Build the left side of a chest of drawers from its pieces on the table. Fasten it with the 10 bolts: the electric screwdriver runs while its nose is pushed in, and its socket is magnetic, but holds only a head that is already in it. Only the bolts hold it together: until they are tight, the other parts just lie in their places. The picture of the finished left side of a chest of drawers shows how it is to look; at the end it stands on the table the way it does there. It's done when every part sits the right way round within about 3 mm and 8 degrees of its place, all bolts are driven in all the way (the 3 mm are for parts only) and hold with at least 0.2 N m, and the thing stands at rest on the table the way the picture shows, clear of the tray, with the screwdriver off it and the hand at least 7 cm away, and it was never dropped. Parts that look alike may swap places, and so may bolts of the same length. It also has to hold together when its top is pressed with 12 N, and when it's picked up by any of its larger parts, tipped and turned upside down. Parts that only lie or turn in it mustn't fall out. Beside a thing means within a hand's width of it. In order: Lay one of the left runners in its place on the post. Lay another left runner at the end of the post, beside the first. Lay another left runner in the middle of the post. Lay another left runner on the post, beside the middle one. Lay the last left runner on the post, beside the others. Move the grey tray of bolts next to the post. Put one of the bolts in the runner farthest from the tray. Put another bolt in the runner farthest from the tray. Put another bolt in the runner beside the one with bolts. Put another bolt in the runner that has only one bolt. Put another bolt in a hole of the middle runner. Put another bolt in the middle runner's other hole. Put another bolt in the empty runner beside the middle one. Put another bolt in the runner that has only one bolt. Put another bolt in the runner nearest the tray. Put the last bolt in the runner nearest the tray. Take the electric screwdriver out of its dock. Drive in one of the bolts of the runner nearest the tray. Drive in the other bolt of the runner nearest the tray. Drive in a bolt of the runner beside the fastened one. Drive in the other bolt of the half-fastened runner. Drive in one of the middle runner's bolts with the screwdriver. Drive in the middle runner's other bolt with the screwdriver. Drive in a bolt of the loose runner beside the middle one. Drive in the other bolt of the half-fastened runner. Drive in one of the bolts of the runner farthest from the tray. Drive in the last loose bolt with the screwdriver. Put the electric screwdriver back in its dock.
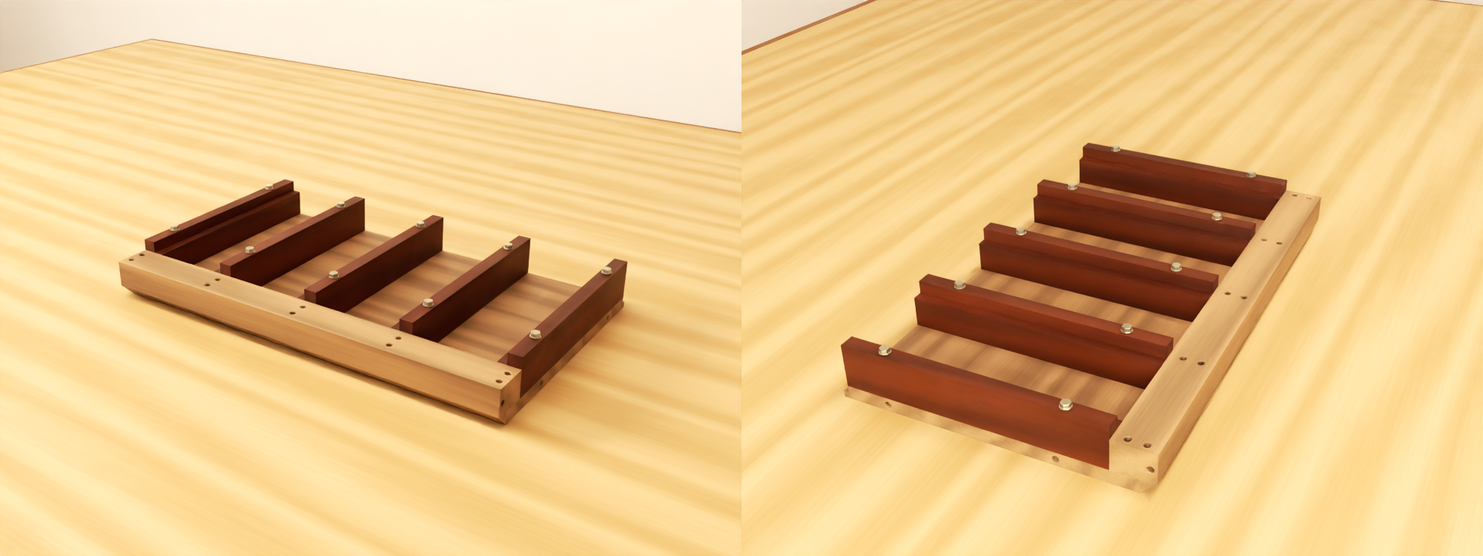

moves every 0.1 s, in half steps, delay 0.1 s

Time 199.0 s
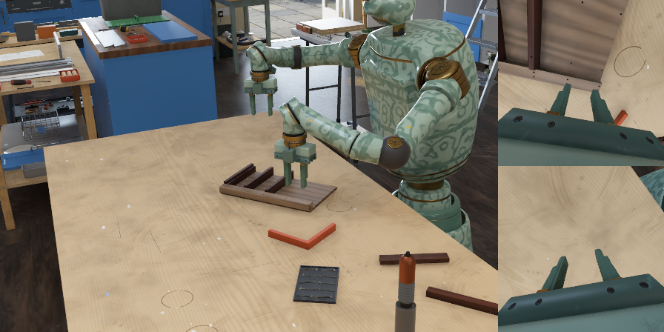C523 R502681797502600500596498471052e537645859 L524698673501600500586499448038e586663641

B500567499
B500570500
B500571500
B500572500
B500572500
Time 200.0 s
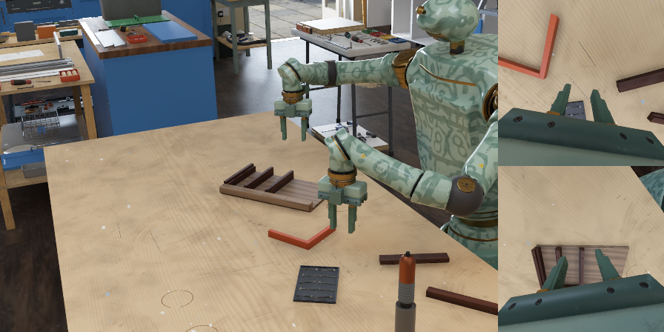C523 R527681727502600500596498470052e562645789 L548698603501600500586499448038e611663571

L501498501 B500557500
B500552500
B500547500
B500541500
B500535500
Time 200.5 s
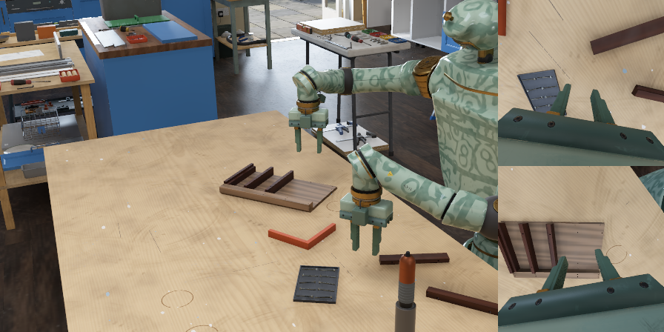C523 R537681700502600500596499470052e571645764 L558698576501600500586499448038e620663546

B500529500
B500522500
B500514500
B500507500
hold
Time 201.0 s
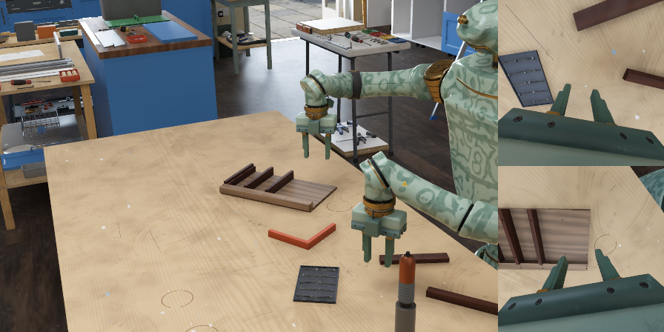C523 R540681692502600500596499470052e574645754 L561698568501600500586499448038e624663536

hold
hold
hold
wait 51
R501498499500500500492 L503498500500500500514
R506496491 L513500496500496500500
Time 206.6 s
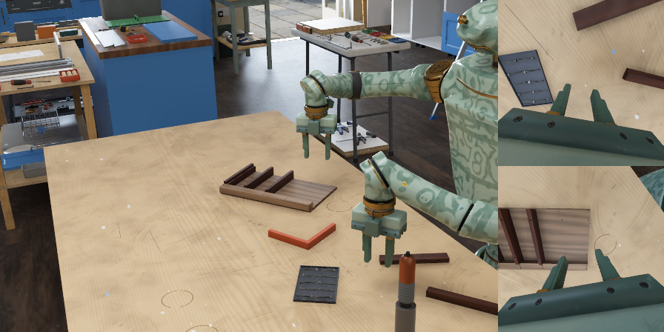C523 R539681692502600500595498470052e574645754 L561698568501600500586499448038e624663536

R511494477 L527500493500488500500
R521490456494506500500 L538502490500470500500
R531486435489510500500 L545502486500452500500
R538482419482518499500 L547502484500442500500
R542480407473524496500 L545502486500440500500
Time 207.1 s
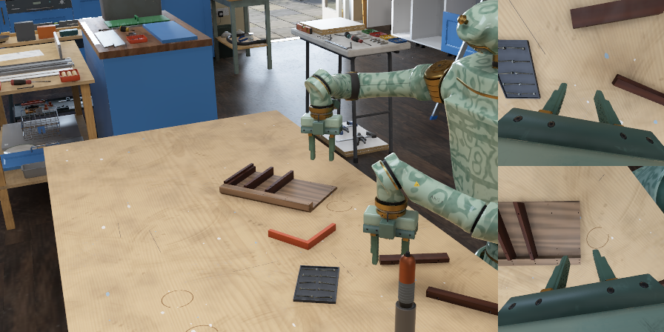C523 R544679681502600494594497465044e570645749 L569698565501600500596499473052e632660528

R543478402466528494500e486520472 L542502489501440499500e537490474
R543478402465530493500 L541502487501440499500
R543478402465530490500 L541504487501440499500
R545476401466530489500 L542506489500440500500
R545476401465530487500e487532459 L542506489500440500500
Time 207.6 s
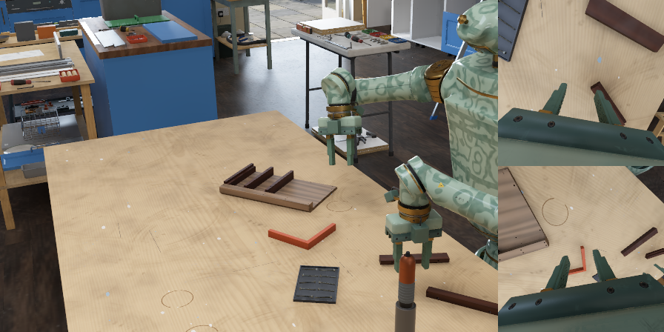C523 R555673655502594466581478445044e565650740 L579699561501600501596499528052e642657521

R543476402463528486500 L542506489501442499500
R543476402463526483500 L541508490501442499500
R542474404465526482500 L542512489500440500500
R543474402466524480500e494544441 L545520486500446500500
R543476402466522480500 L548528486501454499500
